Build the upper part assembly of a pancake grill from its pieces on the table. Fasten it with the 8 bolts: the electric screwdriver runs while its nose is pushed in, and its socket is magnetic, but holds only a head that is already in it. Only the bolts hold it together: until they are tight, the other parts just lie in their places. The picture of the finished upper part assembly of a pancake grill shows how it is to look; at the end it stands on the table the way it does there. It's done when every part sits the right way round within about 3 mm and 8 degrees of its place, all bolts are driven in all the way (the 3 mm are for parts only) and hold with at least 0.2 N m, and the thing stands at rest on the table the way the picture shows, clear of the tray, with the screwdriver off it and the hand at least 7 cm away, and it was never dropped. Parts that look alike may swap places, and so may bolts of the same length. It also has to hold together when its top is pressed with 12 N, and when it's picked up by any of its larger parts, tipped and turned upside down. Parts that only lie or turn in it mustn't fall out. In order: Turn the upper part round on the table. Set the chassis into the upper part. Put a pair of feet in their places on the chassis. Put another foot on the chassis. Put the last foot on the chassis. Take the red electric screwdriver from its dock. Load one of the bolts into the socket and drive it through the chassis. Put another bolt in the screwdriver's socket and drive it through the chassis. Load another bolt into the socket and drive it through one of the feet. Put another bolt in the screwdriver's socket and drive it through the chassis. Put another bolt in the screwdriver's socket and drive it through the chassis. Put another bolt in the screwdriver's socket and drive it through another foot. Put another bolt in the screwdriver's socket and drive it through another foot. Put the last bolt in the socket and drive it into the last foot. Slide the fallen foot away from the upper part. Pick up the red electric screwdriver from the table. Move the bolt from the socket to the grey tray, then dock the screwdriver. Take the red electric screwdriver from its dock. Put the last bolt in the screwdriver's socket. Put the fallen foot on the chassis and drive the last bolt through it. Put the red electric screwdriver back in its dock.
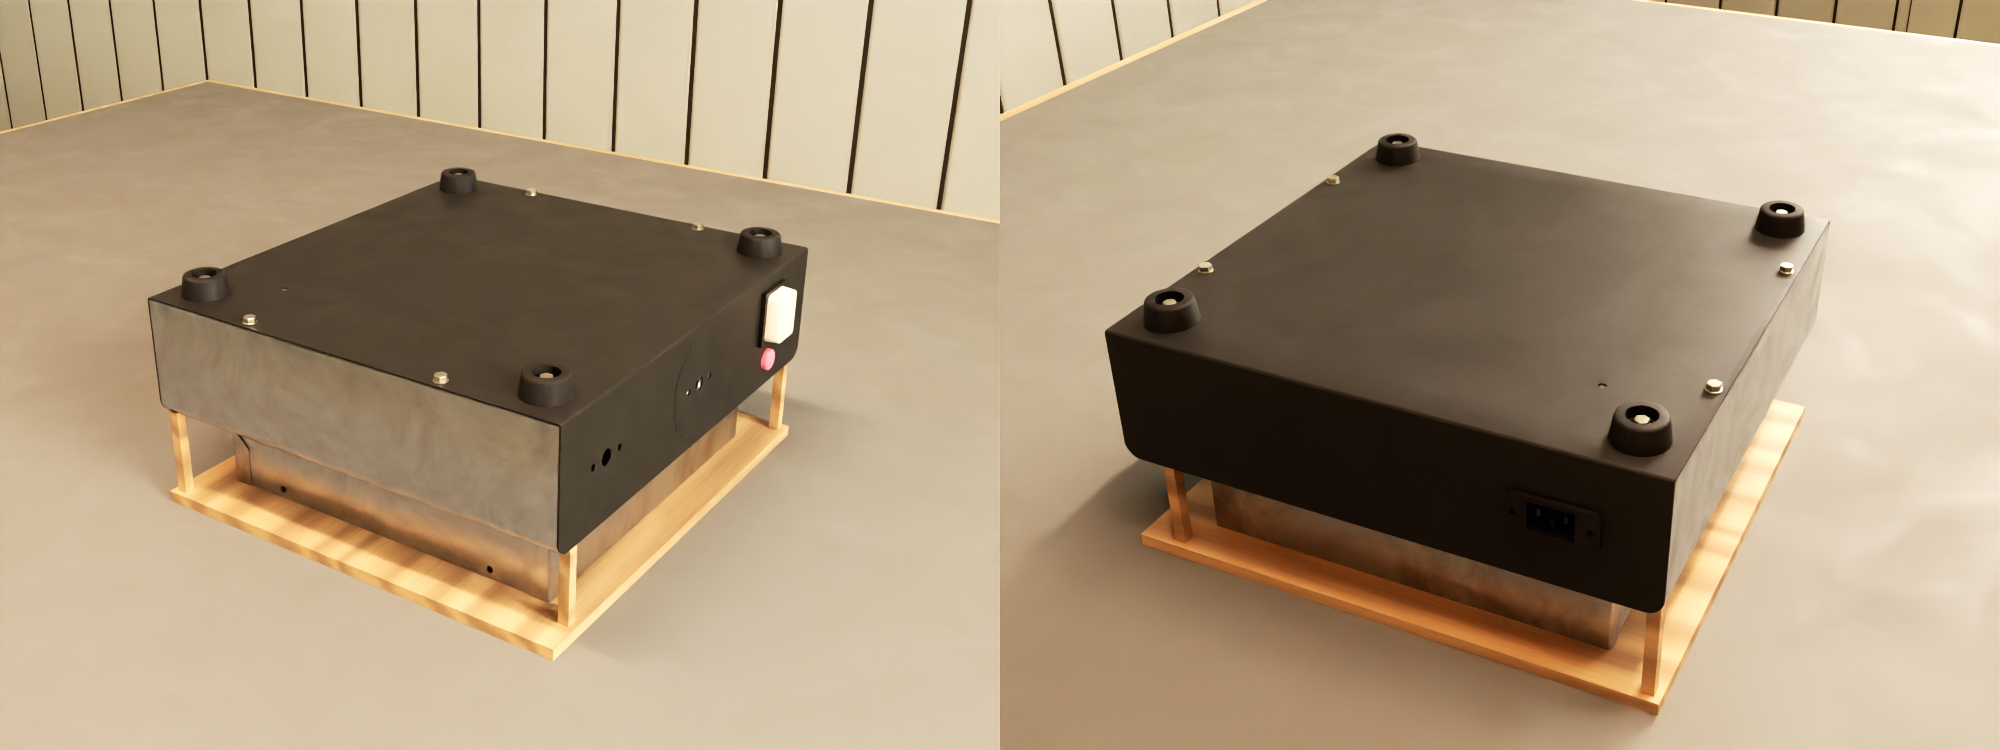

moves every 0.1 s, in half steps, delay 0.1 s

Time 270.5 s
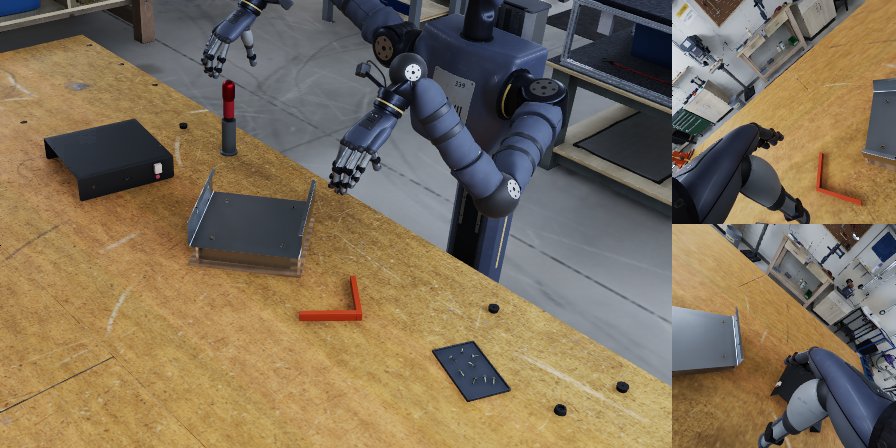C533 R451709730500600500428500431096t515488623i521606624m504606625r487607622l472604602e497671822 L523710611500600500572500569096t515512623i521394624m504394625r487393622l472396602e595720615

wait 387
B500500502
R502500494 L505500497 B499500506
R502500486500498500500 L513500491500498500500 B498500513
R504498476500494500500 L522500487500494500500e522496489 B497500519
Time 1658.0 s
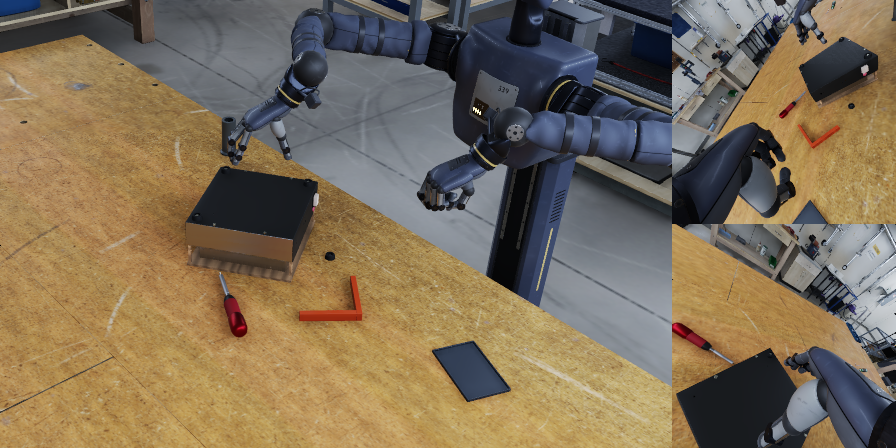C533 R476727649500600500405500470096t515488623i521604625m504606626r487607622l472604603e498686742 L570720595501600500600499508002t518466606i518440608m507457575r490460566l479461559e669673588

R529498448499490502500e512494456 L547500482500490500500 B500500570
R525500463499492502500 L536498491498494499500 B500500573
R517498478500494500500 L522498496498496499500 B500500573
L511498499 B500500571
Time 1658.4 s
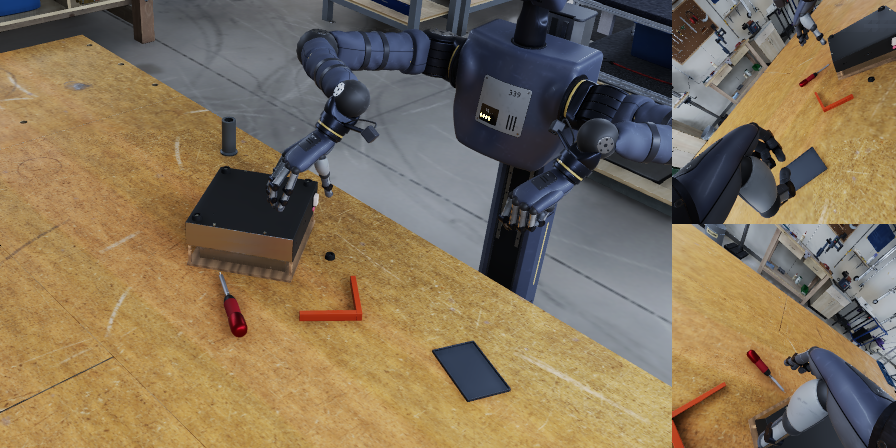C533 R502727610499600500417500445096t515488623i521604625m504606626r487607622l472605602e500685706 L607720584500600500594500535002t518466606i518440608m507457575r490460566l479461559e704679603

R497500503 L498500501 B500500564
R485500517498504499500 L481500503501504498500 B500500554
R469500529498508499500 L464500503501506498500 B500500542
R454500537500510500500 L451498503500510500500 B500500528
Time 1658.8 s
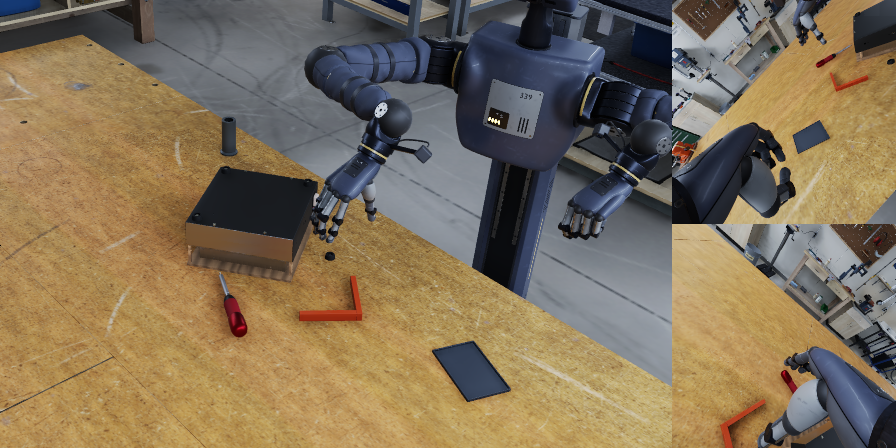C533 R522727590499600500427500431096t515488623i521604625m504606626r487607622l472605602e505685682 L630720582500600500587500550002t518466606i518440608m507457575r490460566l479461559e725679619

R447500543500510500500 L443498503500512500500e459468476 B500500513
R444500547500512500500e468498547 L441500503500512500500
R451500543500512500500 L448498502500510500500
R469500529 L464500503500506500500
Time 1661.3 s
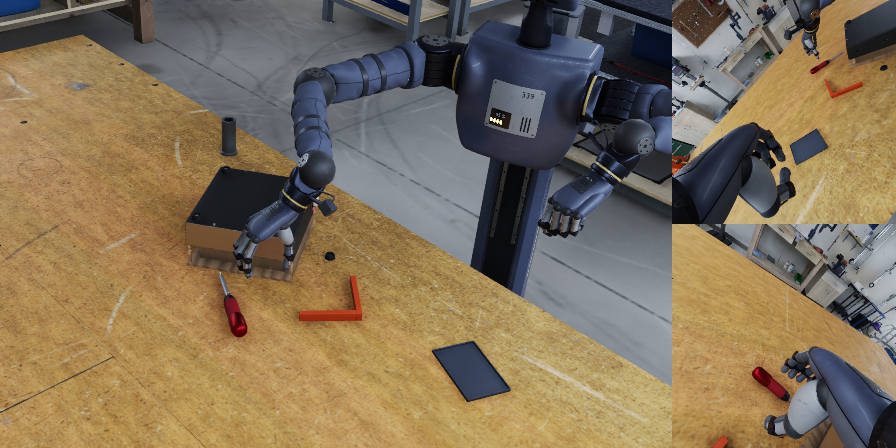C533 R480756591501600498408500460064t515508624i521587625m504587625r487587622l472588609e500699684 L620720582500600500590500544002t518466606i518440608m507457575r490460566l479461559e718670617

R442552490496514501500t500499500i500499500m500499500
R455540492498510501500i500504500
R469526493498508501500
R483514495
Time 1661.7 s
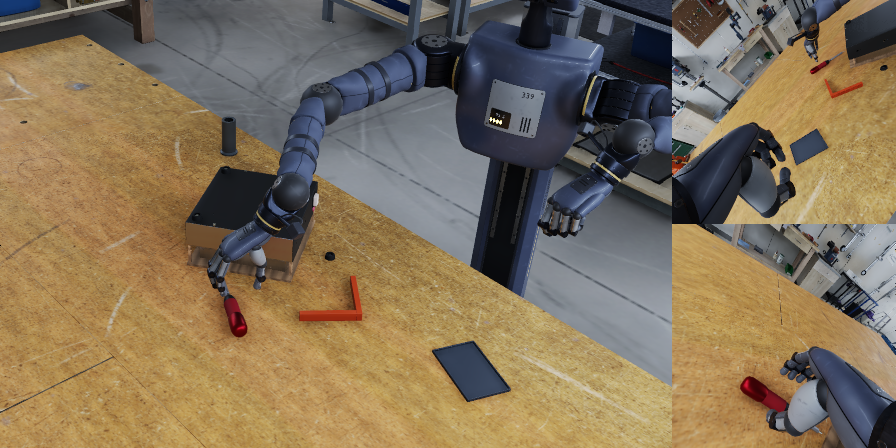C533 R468766589501600496405500469058t515512624i521584625m504584625r487586622l472588609e505706679 L620720582500600500590500544002t518466606i518440608m507457575r490460566l479461559e718670617

R492504498500502500500t500498500
R498500499
hold
hold
hold
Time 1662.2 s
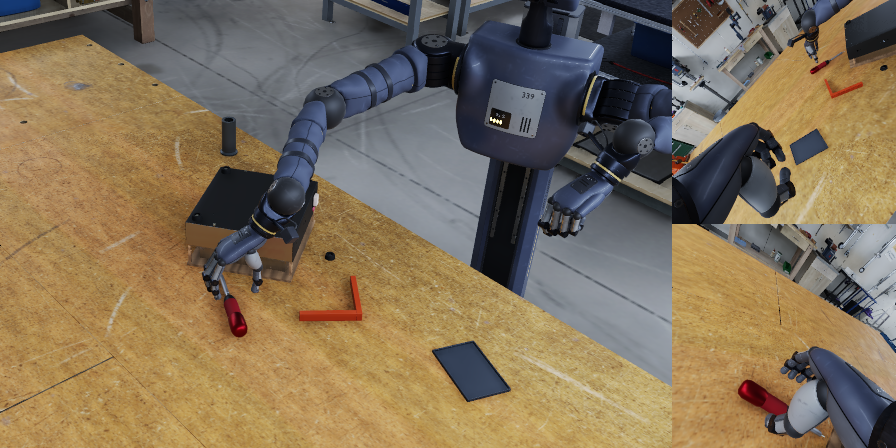C533 R467767588501600496405500470061t515509624i521585625m504585625r487586622l472588609e506707677 L620720582500600500590500544002t518466606i518440608m507457575r490460566l479461559e718670617

hold
hold
hold
hold
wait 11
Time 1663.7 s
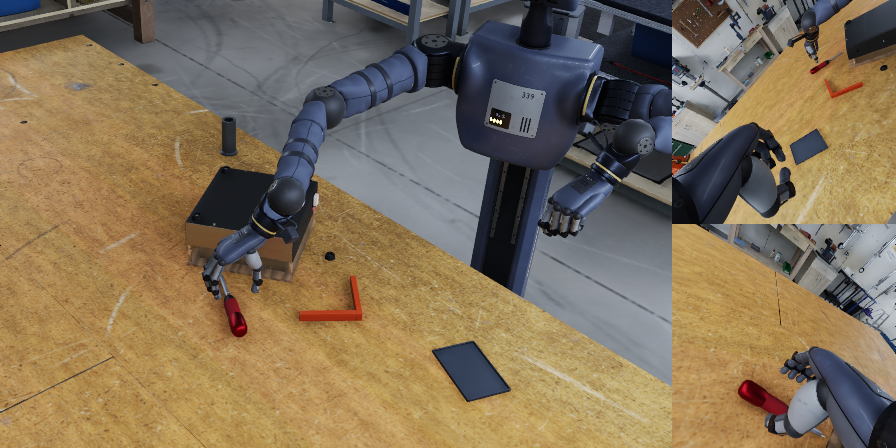C533 R467767588501600496405500470061t515509624i521585625m504585625r487586622l472588609e506707677 L620720582500600500590500544002t518466606i518440608m507457575r490460566l479461559e718670617

hold
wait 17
R500502500
R500508500
R500518500
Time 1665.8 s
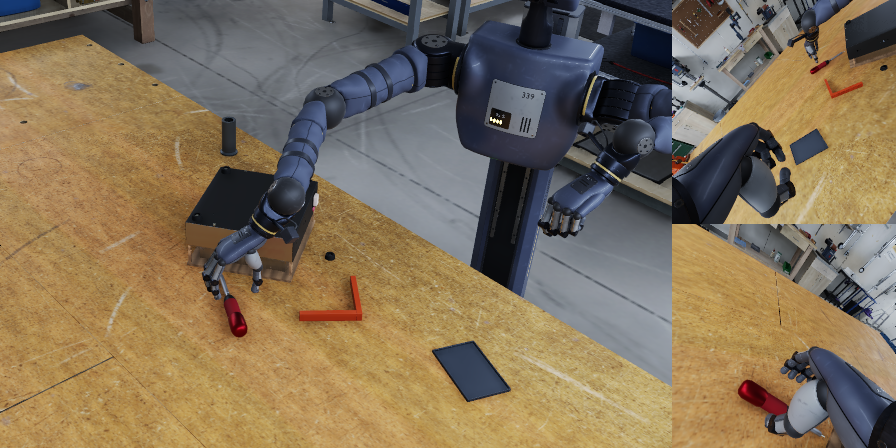C533 R467768588501600496405500470061t515509624i521585625m504585625r487586622l472588609e506707677 L620720582500600500590500544002t518466606i518440608m507457575r490460566l479461559e718670617

R500530500
R500540500500498500500
R500542500
R500538500
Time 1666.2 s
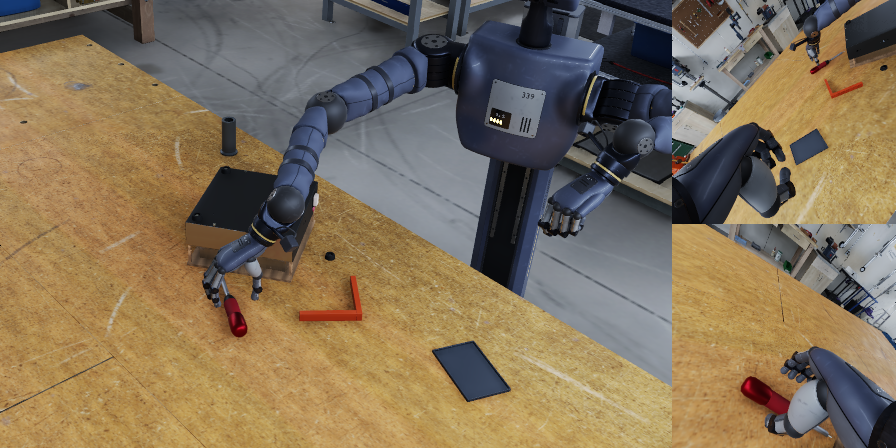C533 R467773588502600496405500470061t515509624i521585625m504585625r487586622l472588609e507710676 L620720582500600500590500544002t518466606i518440608m507457575r490460566l479461559e718670617

R500534500
R500526500
R500522500
R498518499
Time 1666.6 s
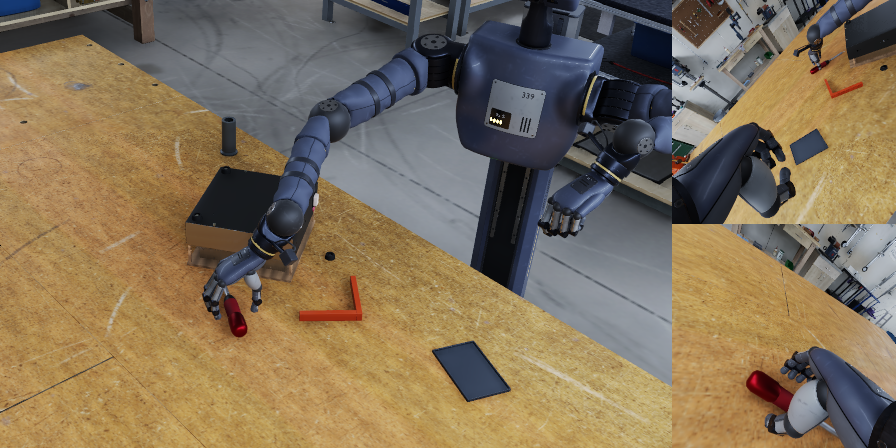C533 R467781588502600496405500469061t515509624i521585625m504585625r487586622l472588609e510714675 L620720582500600500590500544002t518466606i518440608m507457575r490460566l479461559e718670617

R500516500
R500512500
R500508500
R500504500
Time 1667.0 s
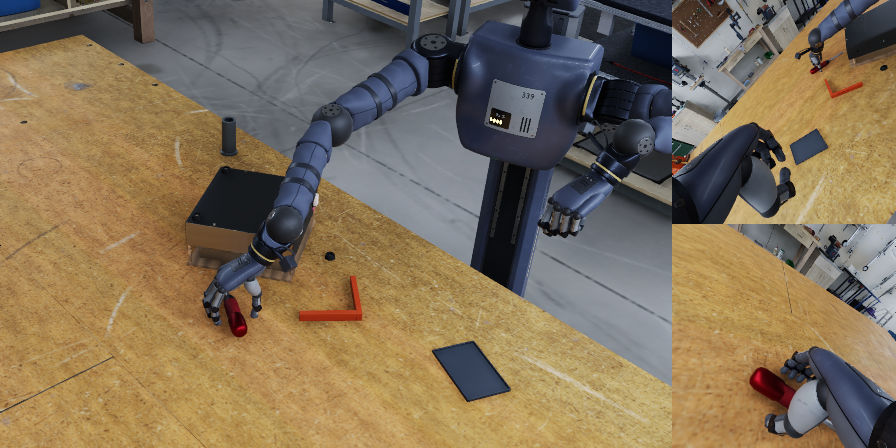C533 R466784588502600496405500469061t515509624i521585625m504585625r487586622l472588609e511716674 L620720582500600500590500544002t518466606i518440608m507457575r490460566l479461559e718670617

hold
hold
Rt500505500i500495500m500495500r500495500l500495500
hold
Rt500505500i500495500m500495500r500495500
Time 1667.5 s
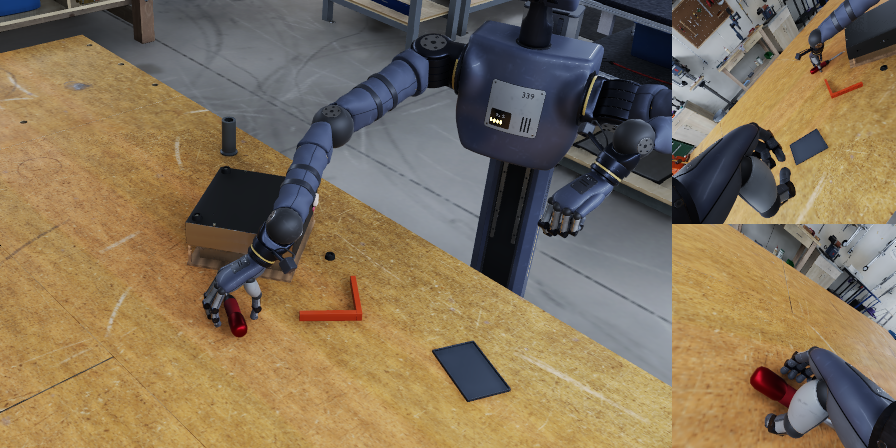C533 R466785588502600496405500469060t515509624i521584625m504584625r487585622l473586610e511716674 L620720582500600500590500544002t518466606i518440608m507457575r490460566l479461559e718670617

Rt500504500i500495500m500495500r500495500l500496500
Rt500504500i500495500m500495500r500495500l500496500
Rt500504500i500495500m500495500r500495500l500496500
Rt500504500i500495500m500495500r500495500l500496500
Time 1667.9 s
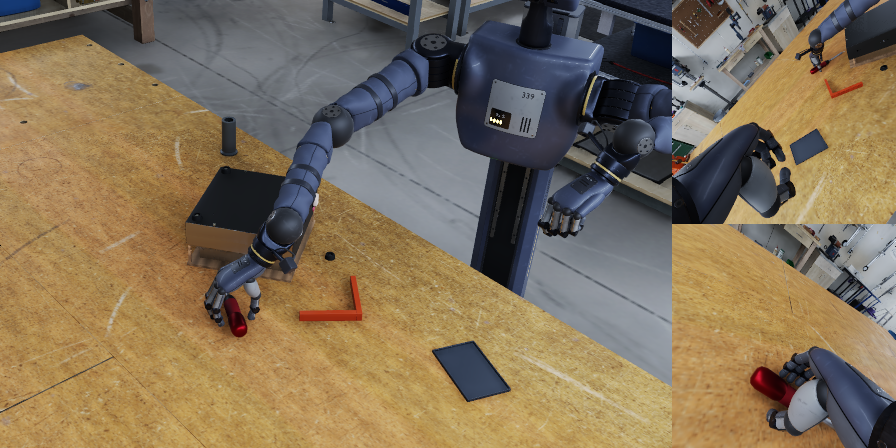C533 R467785588501600496405500469047t515515624i521577625m504577625r487578622l472580609e511716674 L620720582500600500590500544002t518466606i518440608m507457575r490460566l479461559e718670617

Rt500504500i500495500m500495500r500494500l500496500
Rt500504500i500495500m500495500r500494500l500496500
Rt500504500i500495500m500495500r500494500l500496500
R500500500t500504500i500499500m500495500r500494500l500496500
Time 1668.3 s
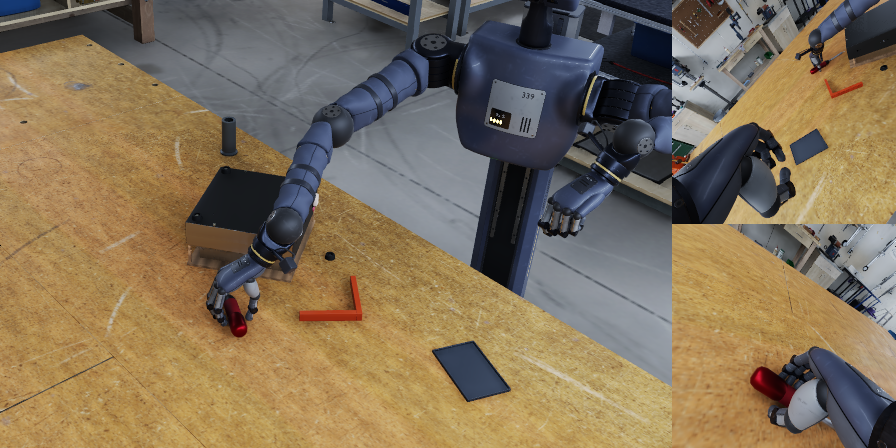C533 R466785588501600496405500469036t515520624i521571625m504571625r487571622l472575609e511716674 L620720582500600500590500544002t518466606i518440608m507457575r490460566l479461559e718670617

Rt500505500m500495500r500494500l500495500
Rt500502500m500495500r500494500l500495500
Rt500499500m500495500r500494500l500495500
Rt500507498i500496499m500499499r500498499l500495500
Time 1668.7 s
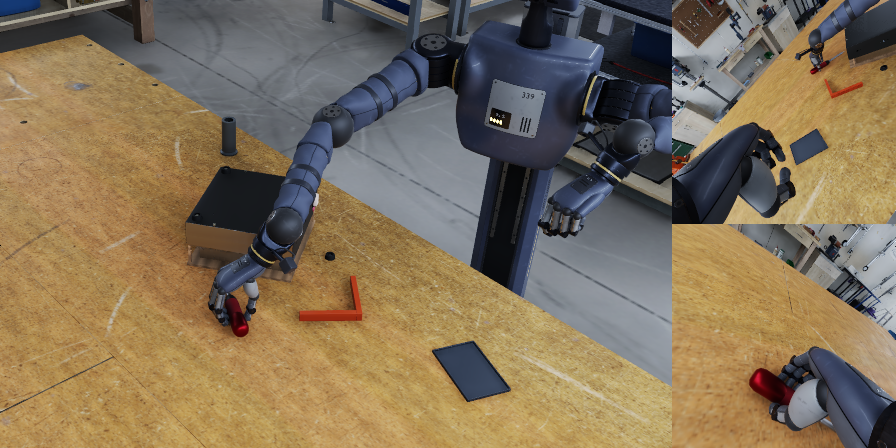C533 R466785588501600496405500469030t515523625i521570626m504565625r487565622l472569609e511716674 L620720582500600500590500544002t518466606i518440608m507457575r490460566l479461559e718670617

Rt502523494i500489497m500497498r501496499
Rt503536487i499482495m500493497
Rt504537485i499482494m501490496r501493498
Ri499480494m501489496l500499500
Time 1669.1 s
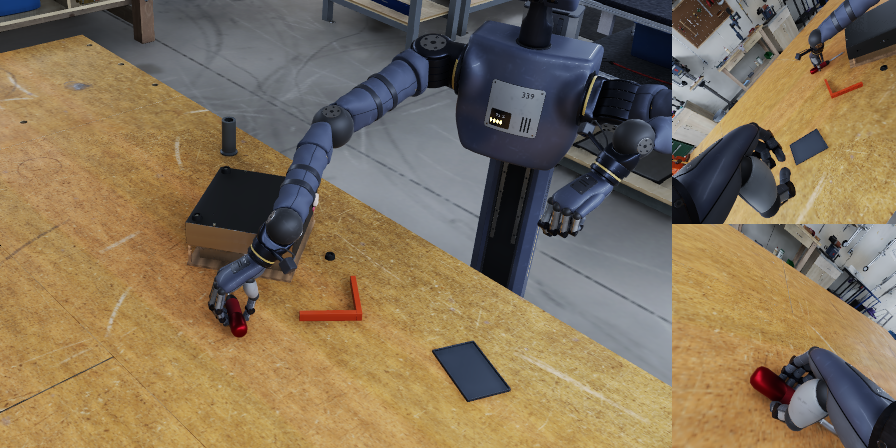C533 R466785588501600496405500469024t516527624i521568625m504565625r488564622l472565609e511716674 L620720582500600500590500544002t518466606i518440608m507457575r490460566l479461559e718670617

Rt502533486i500479493m501488495r500492497
Rl500499500
hold
hold
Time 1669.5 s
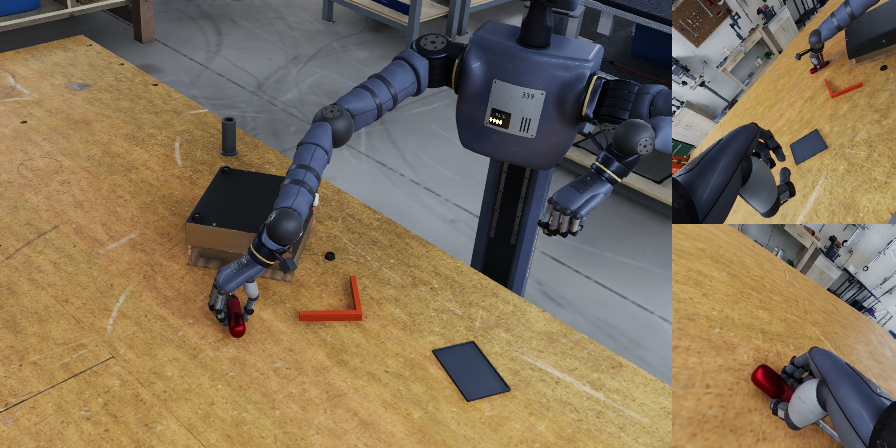C533 R466785588501600496405500469023t517528624i521568625m504565625r487563622l472564609e511716674 L620720582500600500590500544002t518466606i518440608m507457575r490460566l479461559e718670617

R500496500
R500492500
R501488498t500533486
R501486498
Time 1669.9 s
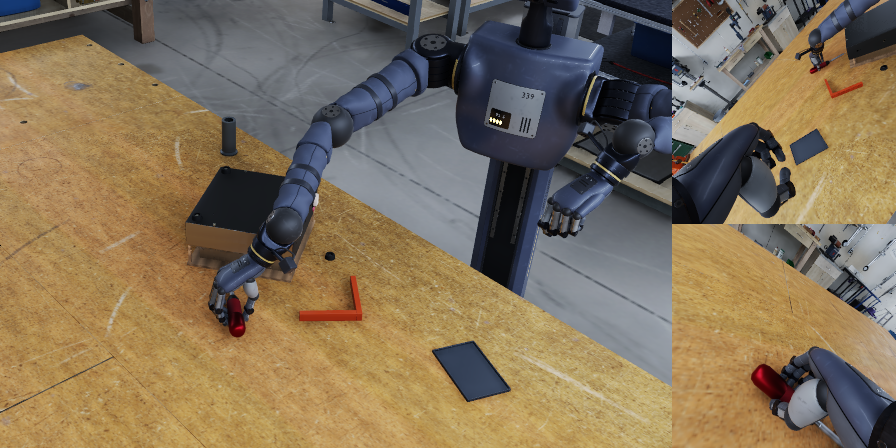C533 R466785588502600495405500469023t517528624i521568625m504564625r487563622l472563609e511716674 L620720582500600500590500544002t518466606i518440608m507457575r490460566l479461559e718670617

R503482497r501494498e497486497
R501482496
R501482496
R501486498t499533486
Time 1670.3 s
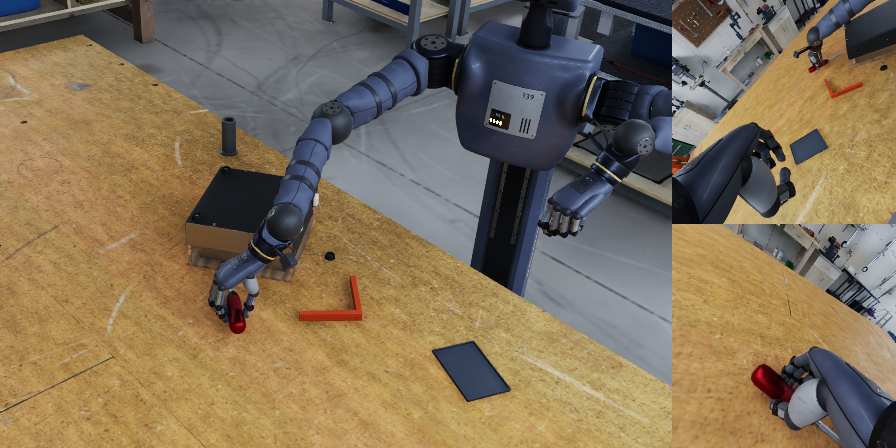C533 R466782587501600495405500469023t517528624i521568625m504564625r487563622l472563609e511714673 L620720582500600500590500544002t518466606i518440608m507457575r490460566l479461559e718671617

R502490499
R502492501
hold
hold
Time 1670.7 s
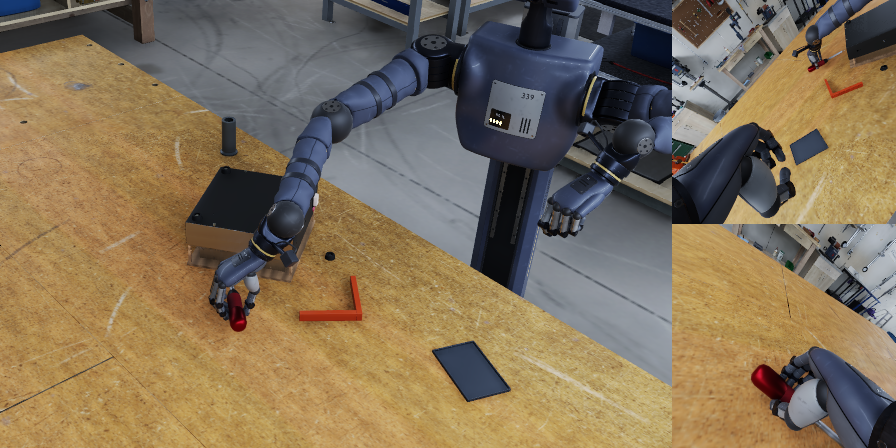C533 R467780586502600495405500469023t517528624i521568625m504564625r487563622l472563609e511713673 L620720582500600500590500544002t518466606i518440608m507457575r490460566l479461559e718671617

R500498500
hold
hold
Rt499533487
hold
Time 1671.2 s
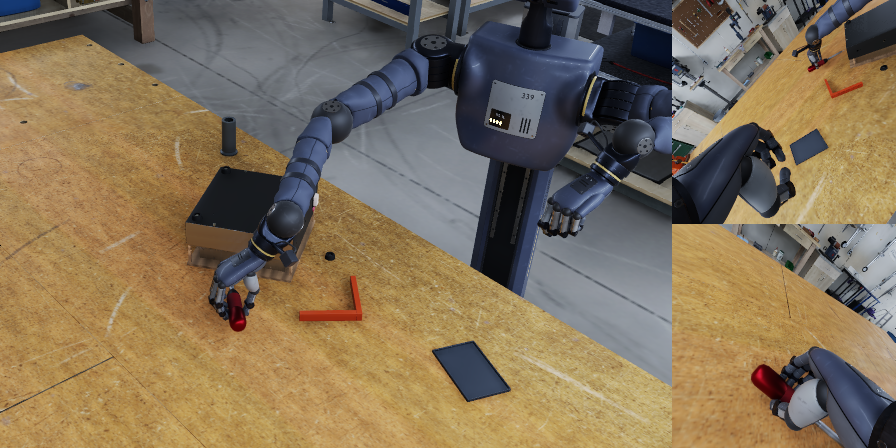C533 R467780586502600495405500469023t517528624i521568625m504564625r487563622l472563609e511713673 L620720582500600500590500544002t518466606i518440608m507457575r490460566l479461559e718671617

hold
Rt499533486
Rt499534486
hold
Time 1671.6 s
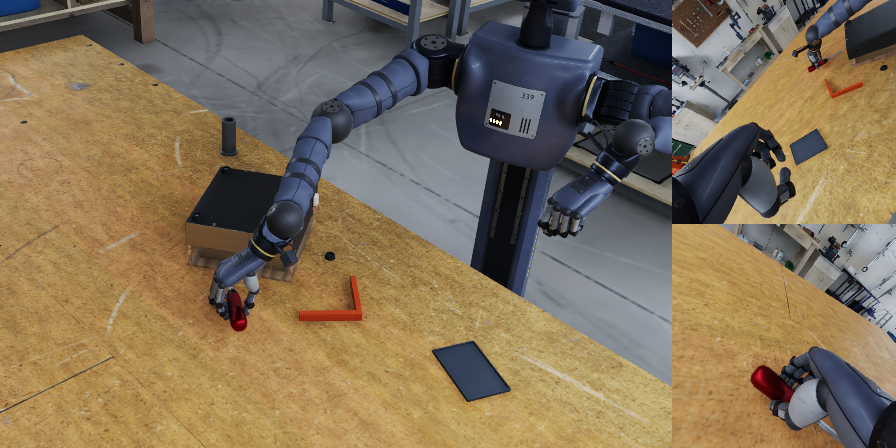C533 R467780586502600495405500469023t516527624i521567625m504564625r487563622l472563609e511713673 L620720582500600500590500544002t518466606i518440608m507457575r490460566l479461559e718671617

hold
Rr501493497
hold
hold
Rt499534486
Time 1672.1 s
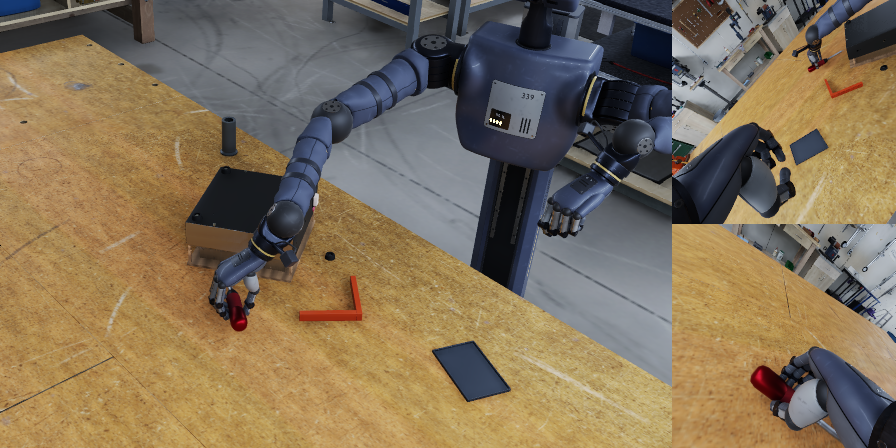C533 R467780586502600495405500469023t516527624i521567625m504564625r488564622l472563609e511713673 L620720582500600500590500544002t518466606i518440608m507457575r490460566l479461559e718671617

Rr501494498
hold
hold
hold
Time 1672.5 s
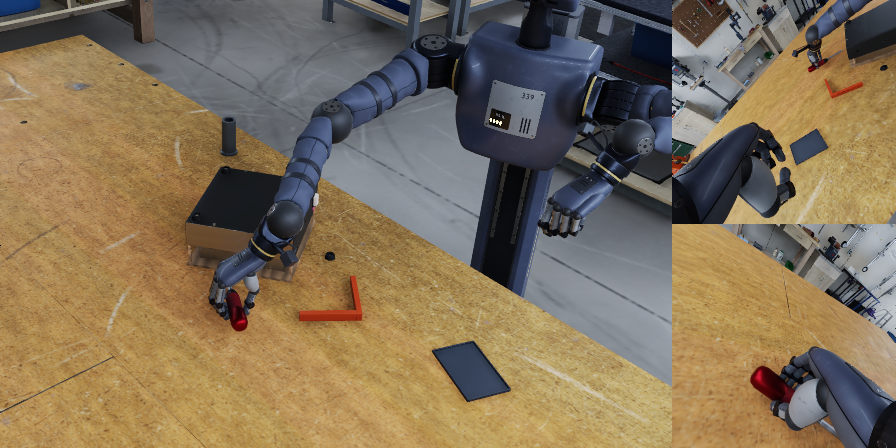C533 R467780586502600495405500469023t515527624i521567625m504564625r488564622l472563609e511713673 L620720582500600500590500544002t518466606i518440608m507457575r490460566l479461559e718671617

hold
hold
hold
hold
hold
hold
hold
Rt500534486
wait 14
Rt501533486r500493497
hold
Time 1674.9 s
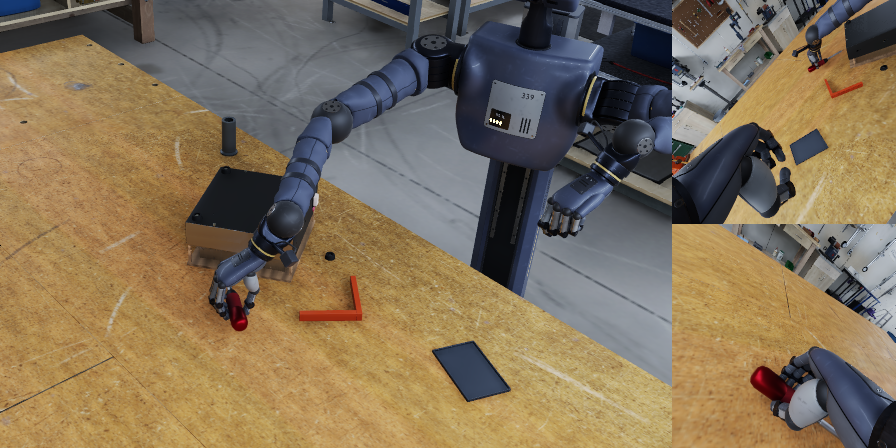C533 R467780586502600495405500469023t515527624i521567625m504564625r488564622l472563609e511713673 L620720582500600500590500544002t518466606i518440608m507457575r490460566l479461559e718671617

hold
hold
Rr501494498
hold
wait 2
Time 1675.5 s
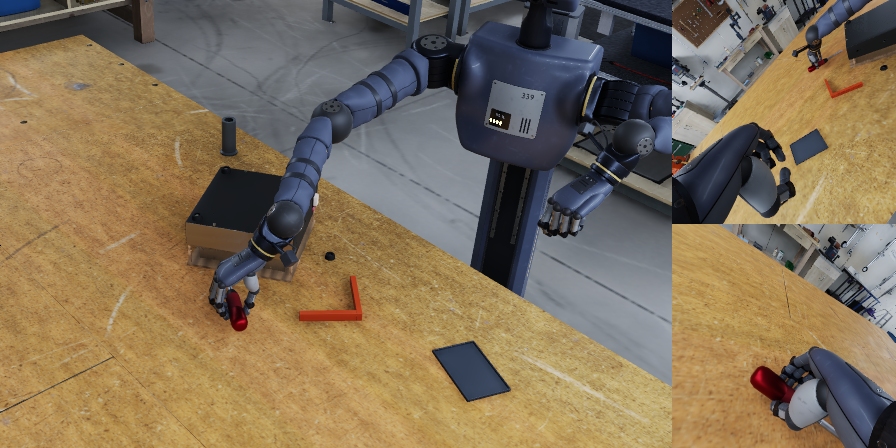C533 R467780586502600495405500469023t515527624i521567625m504564625r488564622l472563609e511713673 L620720582500600500590500544002t518466606i518440608m507457575r490460566l479461559e718671617

hold
hold
hold
hold
hold
hold
hold
hold
Rt501533487
hold
hold
Rr500494498
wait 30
Ri500480493
hold
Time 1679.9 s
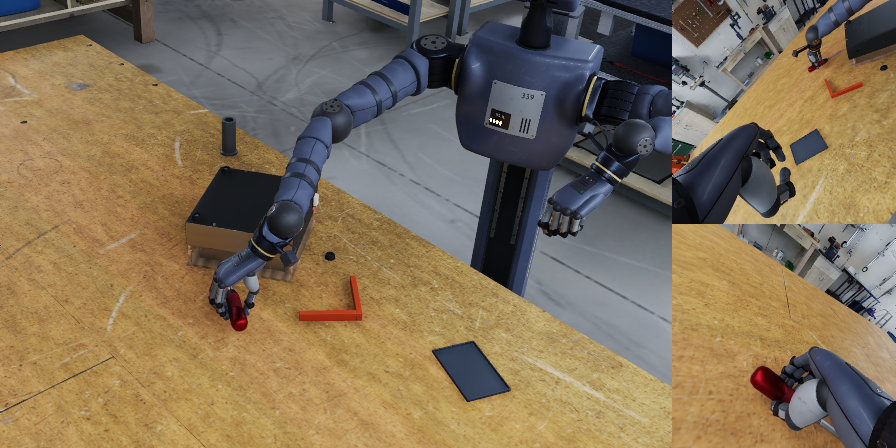C533 R467780586502600495405500469023t515527624i521567625m504564625r487564622l472563609e511713673 L620720582500600500590500544002t518466606i518440608m507457575r490460566l479461559e718671617

hold
R502492501
R502488499
R502480494
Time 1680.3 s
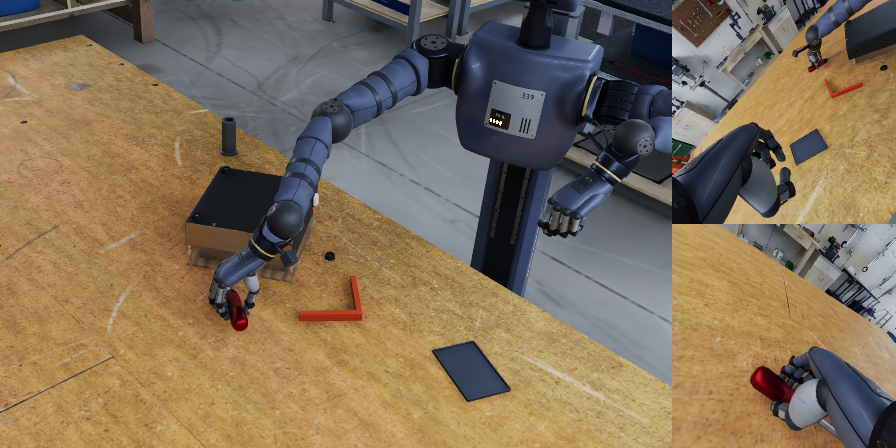C533 R467780586502600495405500469024t515527624i522567625m504564625r487564622l472563609e511713673 L620720582500600500590500544002t518466606i518440608m507457575r490460566l479461559e718671617

R504474493
R506466493
R508458494
R509450498
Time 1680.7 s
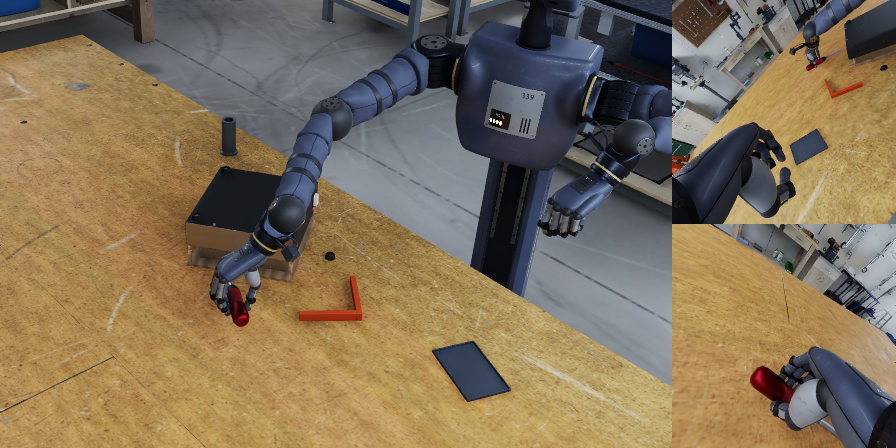C533 R468775585502600495405500469024t515527624i522567625m504564625r487564622l472563609e511711673 L620720582500600500590500544002t518466606i518440608m507457575r490460566l479461559e718671617

R510444501
R510440503
R513436504e484464512
R513434506 Le500500500
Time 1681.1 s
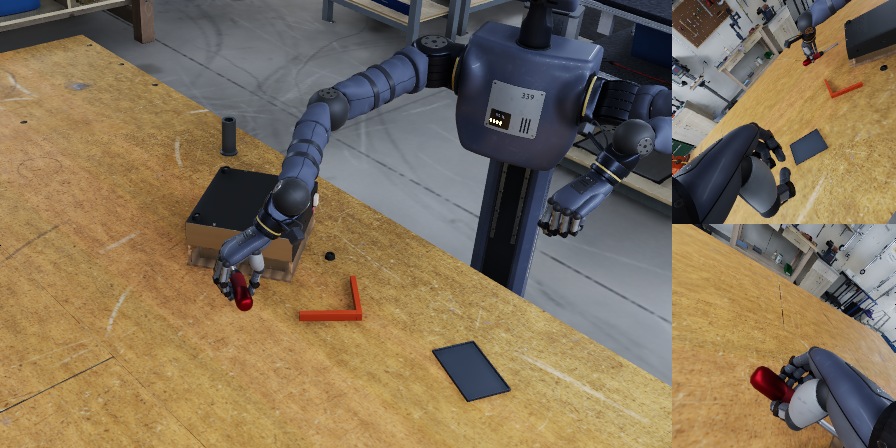C533 R470764585501600495405500469024t515527624i522567625m504564625r487564622l472563609e508706674 L620720582500600500590500544002t518466606i518440608m507457575r490460566l479461559e718671617

R513432506
R513430504
R513438506
R509442505t502533487
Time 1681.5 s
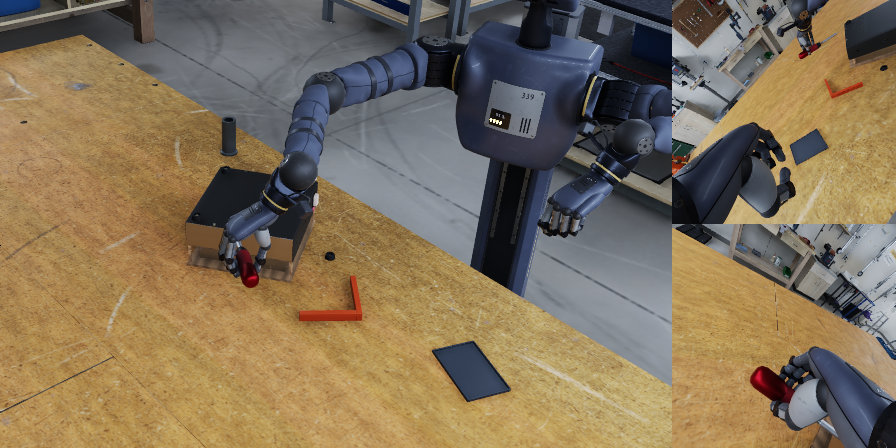C533 R472750586501600495405500469024t515527624i522567625m504564625r487564622l472563609e505698677 L620720582500600500590500544002t518466606i518440608m507457575r490460566l479461559e718671617

R509450505
R507462504
R503476503
hold
